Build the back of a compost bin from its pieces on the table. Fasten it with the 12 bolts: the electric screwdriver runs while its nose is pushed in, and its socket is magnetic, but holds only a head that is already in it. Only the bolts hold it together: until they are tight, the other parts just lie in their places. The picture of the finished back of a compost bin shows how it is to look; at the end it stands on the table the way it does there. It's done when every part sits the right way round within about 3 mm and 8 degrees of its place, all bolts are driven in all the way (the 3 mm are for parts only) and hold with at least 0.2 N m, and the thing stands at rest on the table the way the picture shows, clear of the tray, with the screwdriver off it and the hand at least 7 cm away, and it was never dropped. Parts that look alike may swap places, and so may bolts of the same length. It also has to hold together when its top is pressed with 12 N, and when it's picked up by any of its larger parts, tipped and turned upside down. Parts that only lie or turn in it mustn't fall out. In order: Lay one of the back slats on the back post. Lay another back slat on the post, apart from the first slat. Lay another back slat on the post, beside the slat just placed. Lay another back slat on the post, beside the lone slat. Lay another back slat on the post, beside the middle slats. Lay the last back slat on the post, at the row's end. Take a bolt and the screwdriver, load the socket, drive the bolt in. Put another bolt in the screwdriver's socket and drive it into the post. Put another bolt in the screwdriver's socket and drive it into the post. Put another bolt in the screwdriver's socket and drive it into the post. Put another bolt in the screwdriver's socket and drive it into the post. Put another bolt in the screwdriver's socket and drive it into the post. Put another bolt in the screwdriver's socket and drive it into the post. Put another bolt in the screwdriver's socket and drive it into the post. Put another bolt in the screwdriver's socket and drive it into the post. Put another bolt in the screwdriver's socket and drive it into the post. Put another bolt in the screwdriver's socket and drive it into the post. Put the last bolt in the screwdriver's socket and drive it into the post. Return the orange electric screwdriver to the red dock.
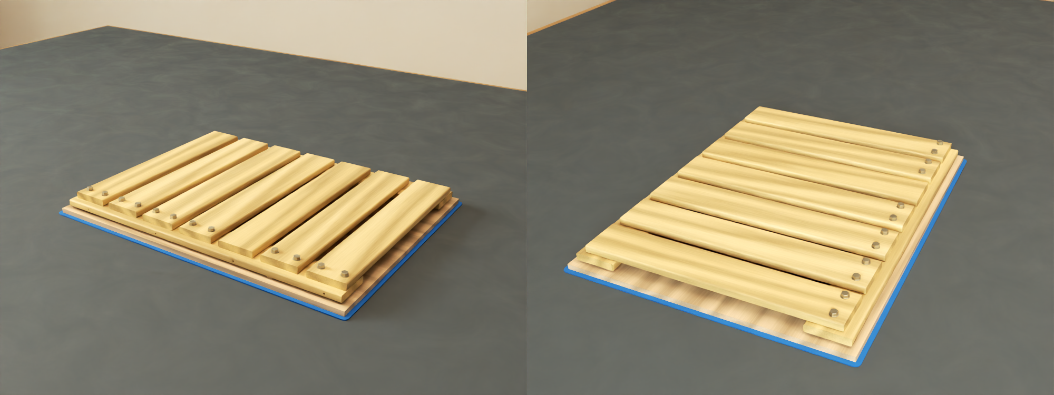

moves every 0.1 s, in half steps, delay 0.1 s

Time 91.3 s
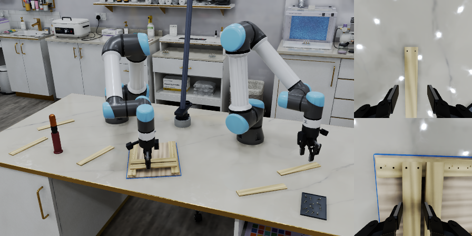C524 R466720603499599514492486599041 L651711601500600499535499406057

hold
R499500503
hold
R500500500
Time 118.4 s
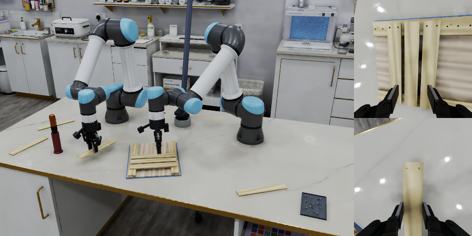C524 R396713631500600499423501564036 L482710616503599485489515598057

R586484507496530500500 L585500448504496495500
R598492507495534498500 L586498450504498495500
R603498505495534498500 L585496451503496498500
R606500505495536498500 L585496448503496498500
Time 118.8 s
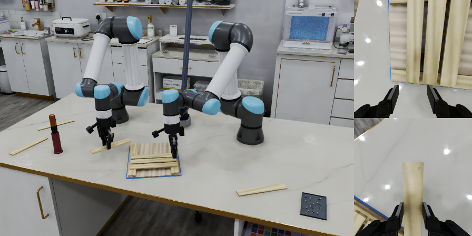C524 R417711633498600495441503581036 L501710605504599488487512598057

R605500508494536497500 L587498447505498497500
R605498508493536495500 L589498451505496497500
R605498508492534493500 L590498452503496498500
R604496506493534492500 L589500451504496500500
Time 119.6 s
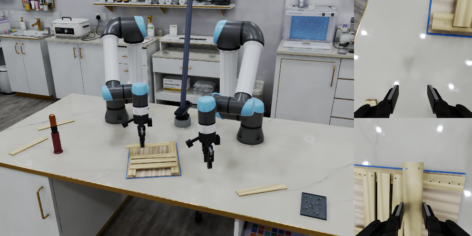C524 R459712636500599487488513598036 L540710582504600496482505598057

R524530503498508497500 L584498453502498499500
R508528502 L584498453503496501500
R501520502 L586498450503496501500
L586498450503496501500
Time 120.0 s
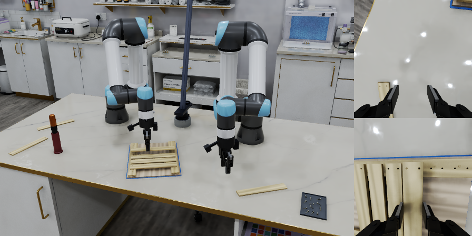C524 R462718637502599486492514599036 L559709572503600498480503598057

L583498452501496502500
L583500452501498502500
L581502453501498502500
L569504459501498502500
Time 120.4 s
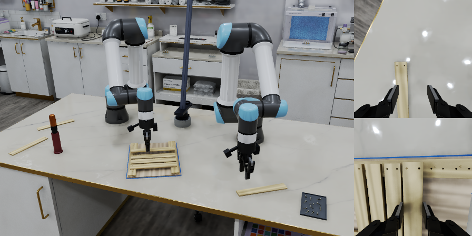C524 R462718637502599486492514599036 L577709561500600499478501598057

L555508467501498502500
L532510480500498500500
L516510491
L505506497
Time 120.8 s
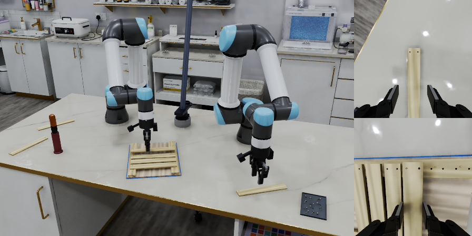C524 R462718637502599486492514599036 L585711556499600500477500597057

hold
hold
hold
hold
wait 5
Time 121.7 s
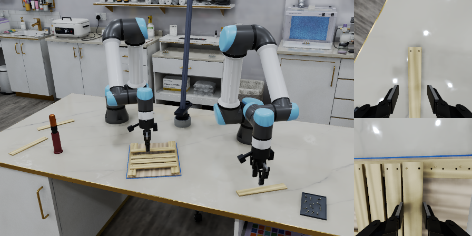C524 R462718637502599486492514599036 L586711556499600500477500597057

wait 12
R500502500
R501504502498500501500
R499504503
R499506503497500499500
R500508504497500499500
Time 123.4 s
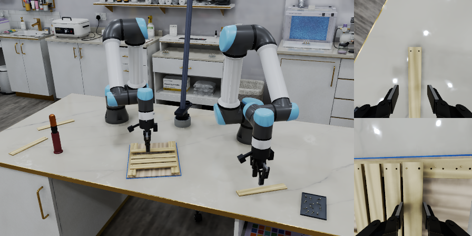C524 R462719637501599485492515598036 L585711556499600500477500597057

R499508503
R499508503498500501500
hold
R500502500
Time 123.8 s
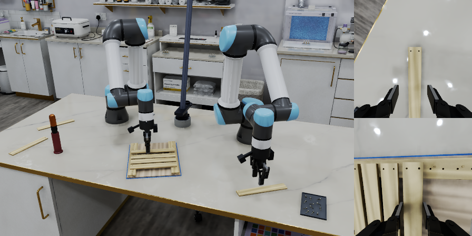C524 R462720637501599483492517598036 L585711556499600500477500597057

R500502500
R500502500500500500514
R500502500500500500505
hold
hold
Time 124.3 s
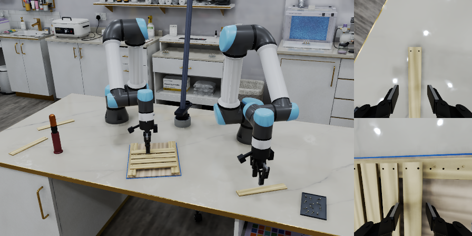C524 R462721637501599483492517598041 L585711556499600500477500597057

R500498500
R502494499
R501494497
R500496496
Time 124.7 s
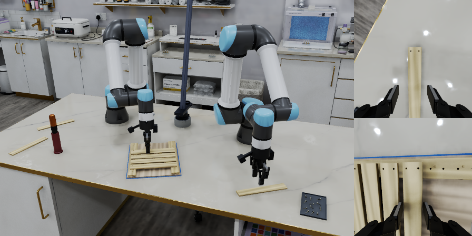C524 R463720637501599483492517598041 L586711556499600500477500597057

R500500496
R500502496
R500502496
R500500496
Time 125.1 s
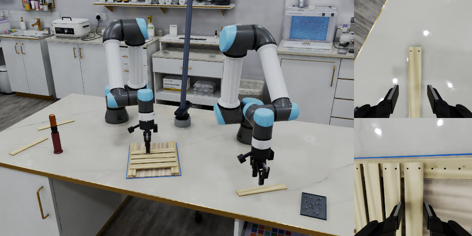C524 R462720636501599483492517598041 L585711556499600500477500597057

R501500497
R501500497
hold
R499500503
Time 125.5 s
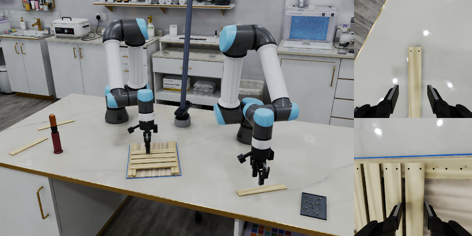C524 R462720636501599484492516598042 L585711556499600500477500597057

R500498504499500498505
R500490504500500500504
R499480503500500500507
R499466503
